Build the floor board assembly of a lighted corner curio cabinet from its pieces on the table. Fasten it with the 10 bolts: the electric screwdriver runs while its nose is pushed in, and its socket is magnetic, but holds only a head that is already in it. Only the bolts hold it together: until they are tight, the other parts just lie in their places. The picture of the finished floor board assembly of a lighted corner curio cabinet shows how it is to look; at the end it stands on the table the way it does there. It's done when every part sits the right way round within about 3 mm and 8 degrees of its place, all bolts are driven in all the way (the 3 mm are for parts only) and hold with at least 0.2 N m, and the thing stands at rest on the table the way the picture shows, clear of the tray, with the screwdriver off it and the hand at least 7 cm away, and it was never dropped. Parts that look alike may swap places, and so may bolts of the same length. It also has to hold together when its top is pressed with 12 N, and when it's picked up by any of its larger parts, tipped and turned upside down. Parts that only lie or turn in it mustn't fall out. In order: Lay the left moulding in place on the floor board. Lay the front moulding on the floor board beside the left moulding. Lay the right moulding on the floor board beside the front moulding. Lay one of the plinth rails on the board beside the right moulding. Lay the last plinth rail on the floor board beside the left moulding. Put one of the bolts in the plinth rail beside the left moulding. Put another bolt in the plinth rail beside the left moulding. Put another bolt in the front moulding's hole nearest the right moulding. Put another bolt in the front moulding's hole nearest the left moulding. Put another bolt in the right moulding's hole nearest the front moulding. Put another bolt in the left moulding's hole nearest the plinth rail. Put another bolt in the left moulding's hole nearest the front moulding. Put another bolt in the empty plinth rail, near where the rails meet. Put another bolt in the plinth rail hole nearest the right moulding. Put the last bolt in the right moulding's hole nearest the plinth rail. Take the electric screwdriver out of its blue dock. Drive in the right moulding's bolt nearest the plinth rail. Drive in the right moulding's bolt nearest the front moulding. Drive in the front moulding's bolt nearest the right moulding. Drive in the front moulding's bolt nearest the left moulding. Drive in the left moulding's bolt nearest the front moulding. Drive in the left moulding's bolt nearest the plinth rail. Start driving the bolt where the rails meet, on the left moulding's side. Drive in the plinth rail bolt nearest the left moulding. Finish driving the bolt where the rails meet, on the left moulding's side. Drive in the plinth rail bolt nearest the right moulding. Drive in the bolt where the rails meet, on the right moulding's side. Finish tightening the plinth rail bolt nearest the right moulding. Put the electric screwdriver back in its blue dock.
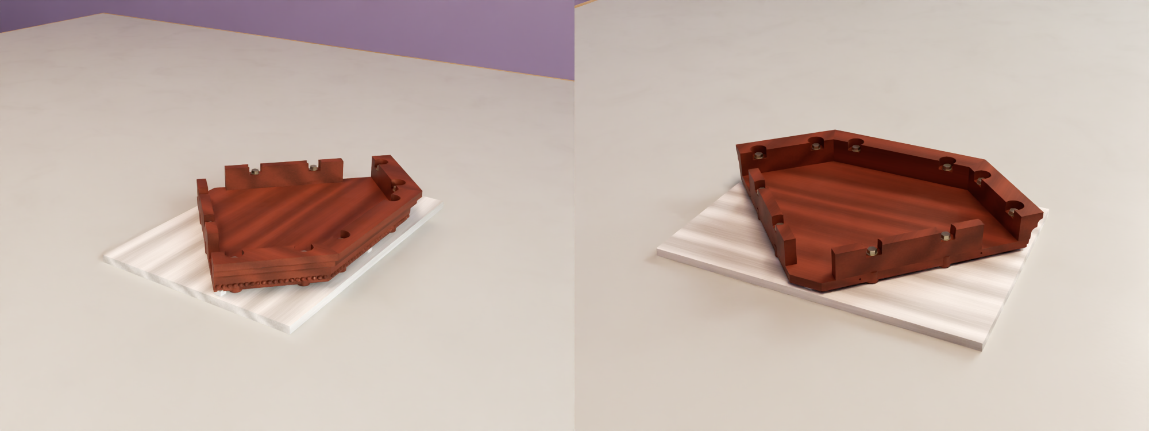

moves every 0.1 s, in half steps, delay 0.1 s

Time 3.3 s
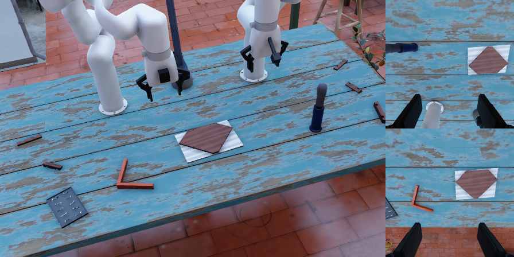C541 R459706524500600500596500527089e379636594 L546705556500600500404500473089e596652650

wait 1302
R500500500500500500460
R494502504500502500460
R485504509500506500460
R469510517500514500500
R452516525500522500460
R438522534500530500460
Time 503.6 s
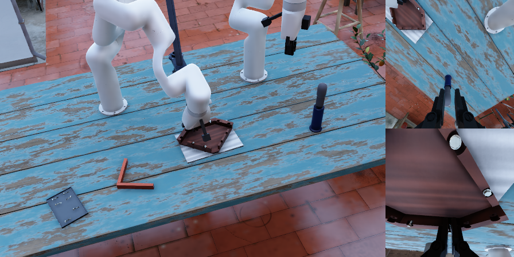C541 R480766551487591540408504460006e426647586 L570695567500600500543500590017e579647673

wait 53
R500500500500500500514
R500500500500500500506
hold
hold
hold
R500498500
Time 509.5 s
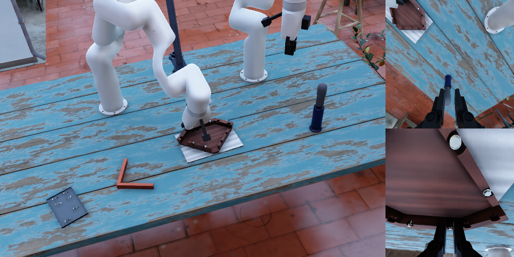C541 R480766551487591540408504460012e426647586 L570695567500600500543500590017e579647673

R501496498
R502488496
R501478494
R496466489496502500500
R485460485493504501500
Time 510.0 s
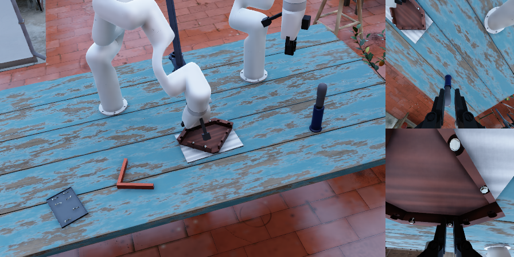C541 R480764550487591539408504460012e425646586 L570695567500600500543500590017e579647673

R471464477488508503500
R453474467482512506500
R442486462478516506500
R436498457473518506500
R426504455470520509500
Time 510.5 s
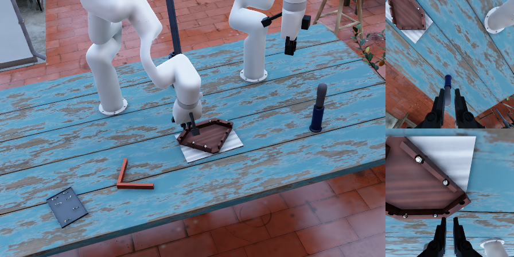C541 R471756543487595529405497469012e415641590 L570695567500600500543500590017e579647673

R424504450468520508500
R426502449469520506500
R426504449469522506500
R428502450468520508500
R425502451470520509500
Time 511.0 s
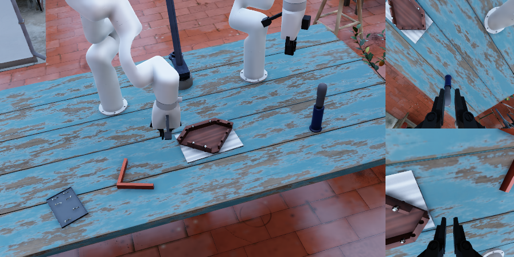C541 R452757530484599505402485490012e401637592 L570695567500600500543500590017e579647673

R426502449470520509500
R426502449469520506500
R427500451469520506500
R422498449468522508500
R424496450470520509500
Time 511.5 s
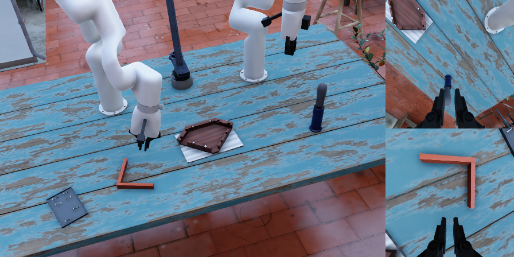C541 R432757517476595482403479513012e393636594 L570695567500600500543500590017e579647673

R427496451471520507500
R424496448468520508500
R425498451470520509500
R425498451471520507500
R424502448468522508500
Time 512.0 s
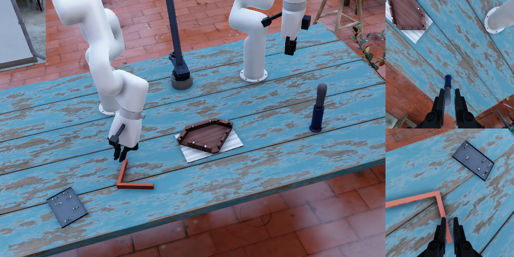C541 R412756504464586463410479537012e391636593 L570695567500600500543500590017e579647673

R425508451468520508500
R425508451468520508500
R423508452471520507500e546514463
R424508448471520507500
R422506449468520508500
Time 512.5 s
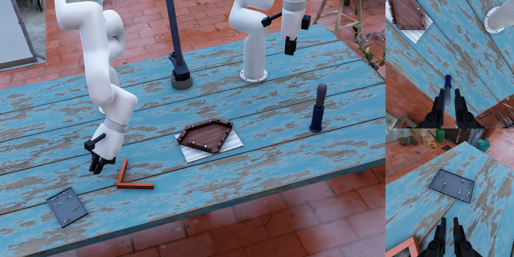C541 R394758493452572450419485557012e399638586 L570695567500600500543500590017e579647673

R425508453468520508500
R435516459473518506500
R446522468480514507500
R466528479485510504500
R485532489
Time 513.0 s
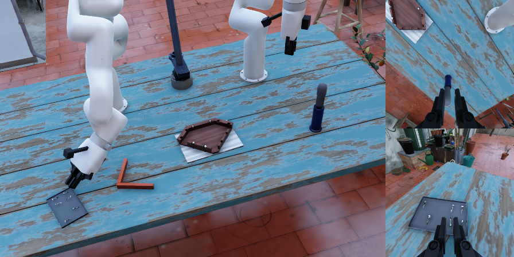C541 R373761480438554443432498573012e412645573 L570695567500600500543500590017e579647673

R495528496496502500500
R498520499
R503512499500500500500
hold
hold
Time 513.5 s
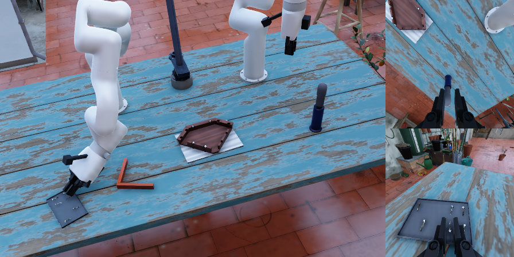C541 R371767478436551443433500575012e417651567 L570695567500600500543500590017e579647673

hold
hold
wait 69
R498504499
R498506499500502500500
R497510497
